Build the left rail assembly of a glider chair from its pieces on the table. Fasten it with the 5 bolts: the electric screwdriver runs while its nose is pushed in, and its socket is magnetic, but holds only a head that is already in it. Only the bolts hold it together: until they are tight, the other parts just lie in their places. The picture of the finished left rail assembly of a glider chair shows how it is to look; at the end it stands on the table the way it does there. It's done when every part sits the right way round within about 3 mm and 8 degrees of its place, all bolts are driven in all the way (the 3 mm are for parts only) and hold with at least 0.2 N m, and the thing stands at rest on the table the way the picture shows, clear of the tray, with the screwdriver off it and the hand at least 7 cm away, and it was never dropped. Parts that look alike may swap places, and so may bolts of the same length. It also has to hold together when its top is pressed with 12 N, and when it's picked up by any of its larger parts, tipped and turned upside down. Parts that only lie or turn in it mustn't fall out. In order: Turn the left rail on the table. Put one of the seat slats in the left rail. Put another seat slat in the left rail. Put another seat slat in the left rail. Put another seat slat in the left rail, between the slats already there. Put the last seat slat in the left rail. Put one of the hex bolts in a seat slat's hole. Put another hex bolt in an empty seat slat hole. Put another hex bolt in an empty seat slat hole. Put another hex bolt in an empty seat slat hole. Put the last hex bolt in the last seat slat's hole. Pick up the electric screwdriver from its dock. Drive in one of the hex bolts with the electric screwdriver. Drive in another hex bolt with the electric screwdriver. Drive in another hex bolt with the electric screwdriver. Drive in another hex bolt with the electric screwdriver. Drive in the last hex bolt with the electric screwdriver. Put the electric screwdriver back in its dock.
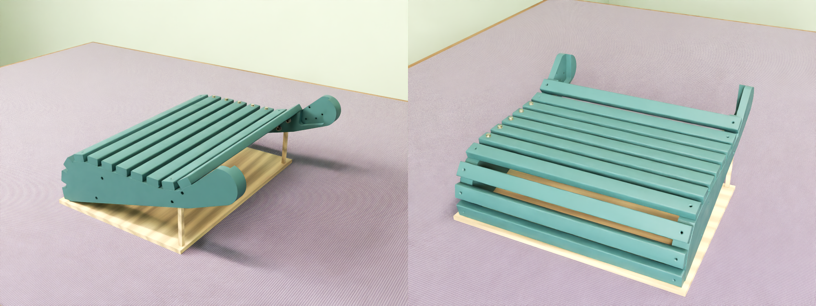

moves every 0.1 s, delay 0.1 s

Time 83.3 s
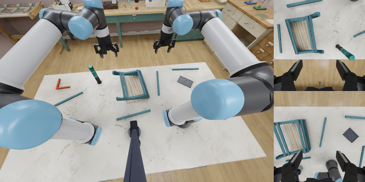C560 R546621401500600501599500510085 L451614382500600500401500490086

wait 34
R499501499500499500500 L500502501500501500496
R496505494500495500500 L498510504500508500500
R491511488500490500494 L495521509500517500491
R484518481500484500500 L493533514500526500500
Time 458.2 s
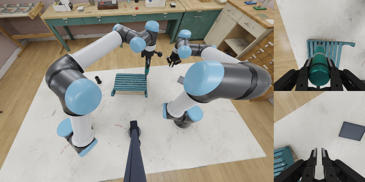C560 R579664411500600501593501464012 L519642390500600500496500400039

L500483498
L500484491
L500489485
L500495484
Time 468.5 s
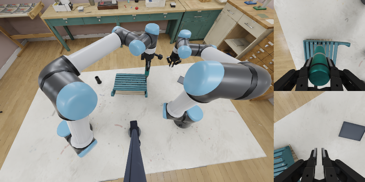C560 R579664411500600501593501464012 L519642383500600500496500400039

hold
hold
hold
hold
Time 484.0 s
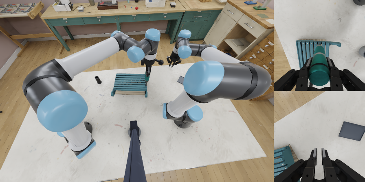C560 R579664411500600501593501464012 L518642370500600501496501400039

hold
hold
hold
hold
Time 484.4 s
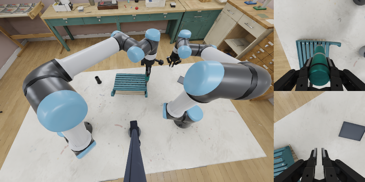C560 R579664411500600501593501464012 L518642370500600501496501400039

hold
hold
hold
hold
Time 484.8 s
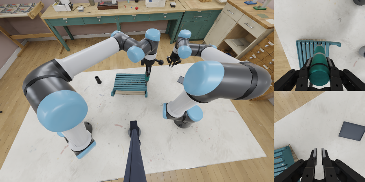C560 R579664411500600501593501464012 L518642370500600501496501400039

hold
hold
hold
hold
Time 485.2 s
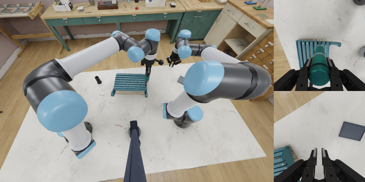C560 R579664411500600501593501464012 L518642370500600501496501400039

L500500500
L500490500
L500483502
L500484509
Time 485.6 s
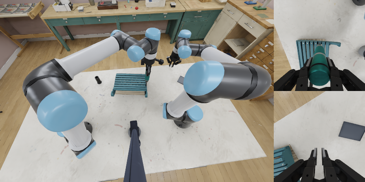C560 R579664411500600501593501464012 L518640370500600500496500400039

L500490515
L500497515
L500499510
L500499505
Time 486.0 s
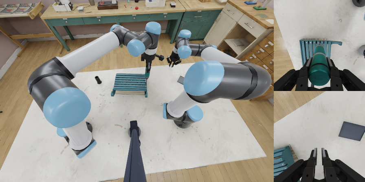C560 R579664411500600501593501464012 L518636375500600500496500400039

hold
hold
L500499500
hold
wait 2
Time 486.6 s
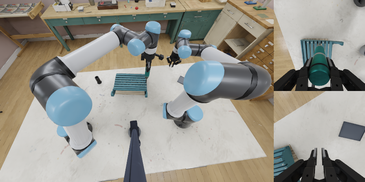C560 R579664411500600501593501464012 L518637376500600500496500400039

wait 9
L500500500
L500501500
L500501501
L500501501
hold
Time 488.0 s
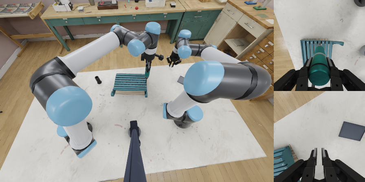C560 R579664411500600501593501464012 L518637376500600500496500400039

L500500500
L500500500
L500501500
hold
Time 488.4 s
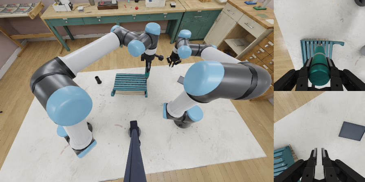C560 R579664411500600501593501464012 L518638376500600500496500400039

L500500500
hold
L500500500
L500501500
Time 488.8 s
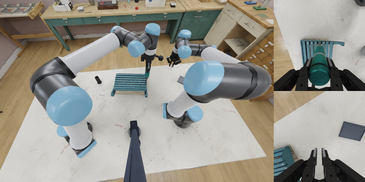C560 R579664411500600501593501464012 L518639376500600500496500400039

L500498500
hold
L500499500
hold
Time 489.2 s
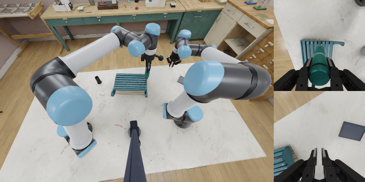C560 R579664411500600501593501464012 L518639376500600500496500400039

hold
hold
L500500500
L500502500
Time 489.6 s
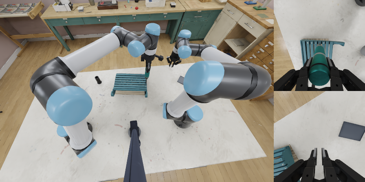C560 R579664411500600501593501464012 L518639376500600500496500400039

L500504500
hold
L500504499
hold
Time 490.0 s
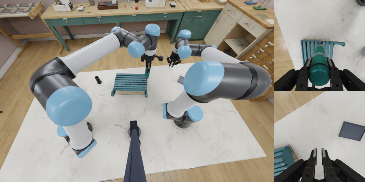C560 R579664411500600501593501464012 L518639377500600502496502400039

L500503500
L500503500
L500504500
L500504500
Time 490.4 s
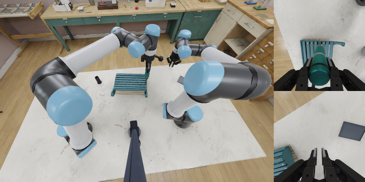C560 R579664411500600501593501464012 L518640377500600501496501400039

L499504500
hold
L500504500
hold
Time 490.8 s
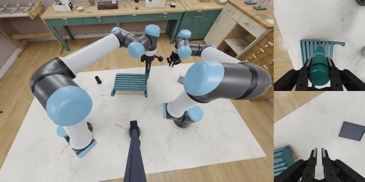C560 R579664411500600501593501464012 L518640377500600500496501400039

L500504500
hold
L500504500
L500504500
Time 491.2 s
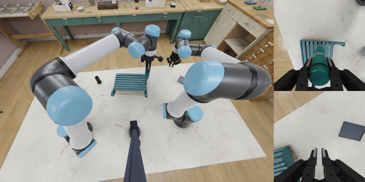C560 R579664411500600501593501464012 L518641377500600500496500400039

hold
L500504500
hold
L500505500
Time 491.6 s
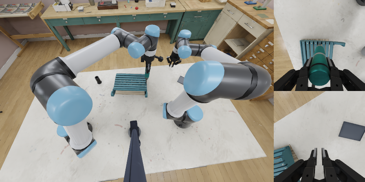C560 R579664411500600501593501464012 L518641377500600500496500400039

hold
L500504500
hold
hold
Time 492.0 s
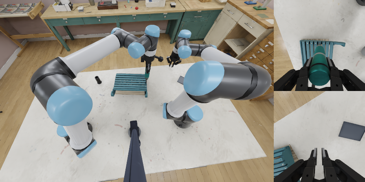C560 R579664411500600501593501464012 L518641377500600500496500400039

L500504500
hold
L500505500
hold
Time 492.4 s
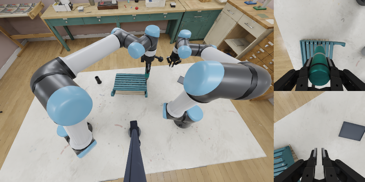C560 R579664411500600501593501464012 L518641377500600500496500400039

L500504500
hold
hold
L500504500
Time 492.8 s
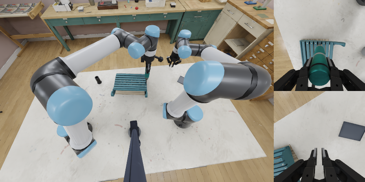C560 R579664411500600501593501464012 L518641377500600500496500400039

hold
L500504500
hold
L500504500
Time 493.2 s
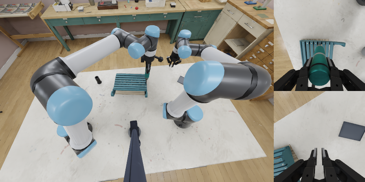C560 R579664411500600501593501464012 L518641377500600501496501400039

hold
L500505500
hold
L500504500
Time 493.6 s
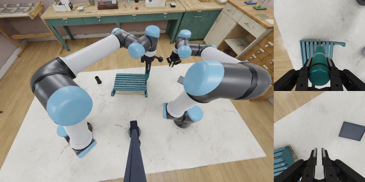C560 R579664411500600501593501464012 L518641377500600501496501400039

hold
hold
L500504500
hold
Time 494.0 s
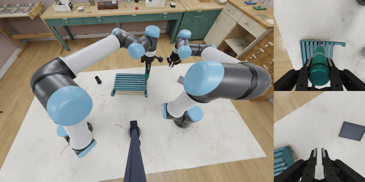C560 R579664411500600501593501464012 L518642377500600501496501400039

L500504500
hold
L500505500
hold
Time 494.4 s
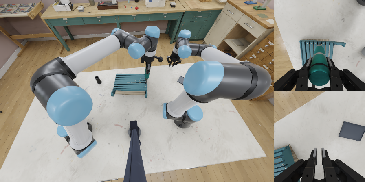C560 R579664411500600501593501464012 L518642377500600501496501400039

hold
L500504500
hold
hold
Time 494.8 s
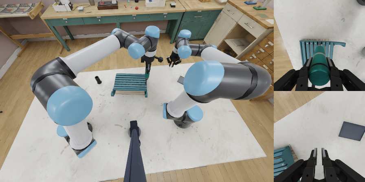C560 R579664411500600501593501464012 L518642377500600500496500400039

L500504500
L500505500
hold
hold
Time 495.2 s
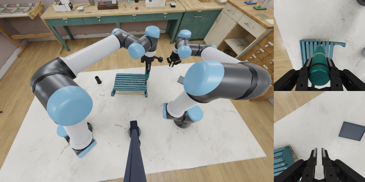C560 R579664411500600501593501464012 L518642377500600500497500400039

hold
hold
hold
hold
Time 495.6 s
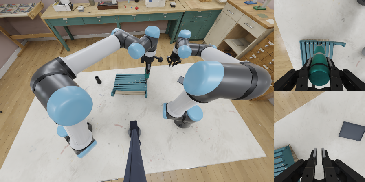C560 R579664411500600501593501464012 L518642377500600500496500400039

hold
hold
hold
L500504500
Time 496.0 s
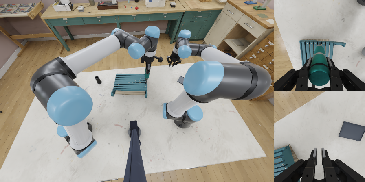C560 R579664411500600501593501464012 L518642377500600500496500400039

L500496500
L500482500
L491473501
L478469503
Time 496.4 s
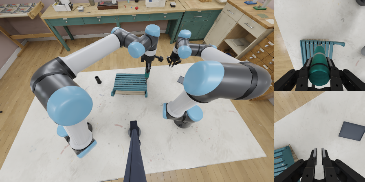C560 R579664411500600501593501464012 L518639376500600500496500400039

L465478505
L454489507
L450497507
L449499507
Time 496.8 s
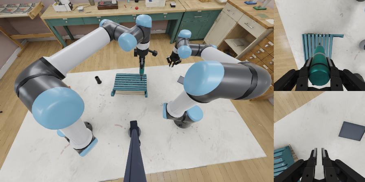C560 R579664411500600501593501464012 L504630379500600500496500400039

L449498508
L450498509
L451499509
L452499509
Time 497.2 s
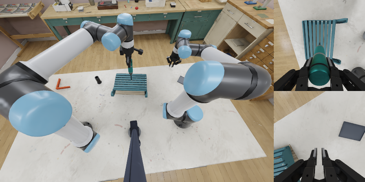C560 R579664411500600501593501464012 L482630382501600500496500400039

L451499509
L450499508
L450499508
L449498509
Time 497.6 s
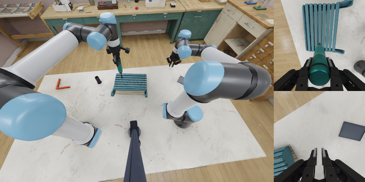C560 R579664411500600501593501464012 L460631386501600500496500400039

L449498509
L449498509
L450499509
L452499509
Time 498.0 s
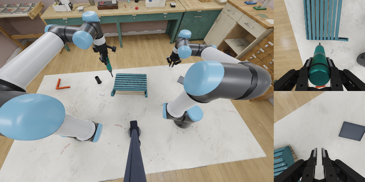C560 R579664411500600501593501464012 L437631390501600500496500400039

L451499509
L450499509
L451498509
L454497508
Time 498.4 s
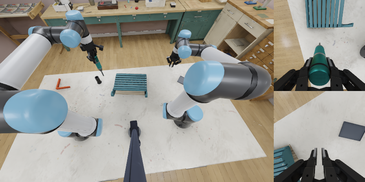C560 R579664411500600501593501464012 L415631394500600500496500400039

L461502507
L470509506
L482513505
L493514502
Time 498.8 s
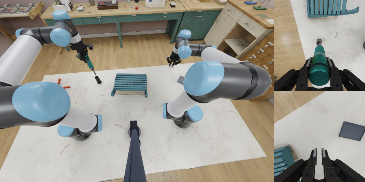C560 R579664411500600501593501464012 L398633397500600500496500400039

L499510501
hold
L500499500
hold
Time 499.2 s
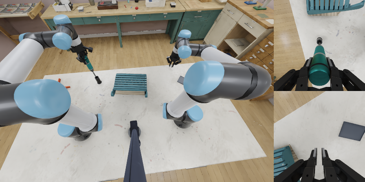C560 R579664411500600501593501464012 L396638398500600500496500400039

hold
L501500500
L501507500
L501514500
L501518500
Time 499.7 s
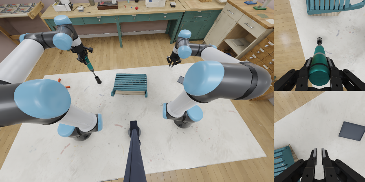C560 R579664411500600501593501464012 L396639398500600500496500400039

L502519500
L501520500
L500520499
L500520499
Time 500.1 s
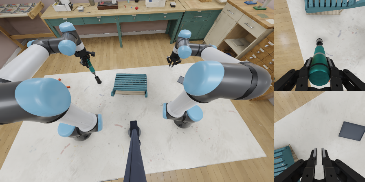C560 R579664411500600501593501464012 L397648398500600500496500400039

L500520500
L500520500
L500519500
L500514500
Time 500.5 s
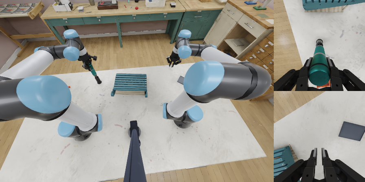C560 R579664411500600501593501464012 L397658398500600500496500400039

L500509500
L500503500
L500501499500500500523
hold
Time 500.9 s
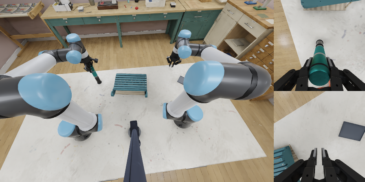C560 R579664411500600501593501464012 L397663398500600501496501400039

L500500500
hold
L500499500
L500492500
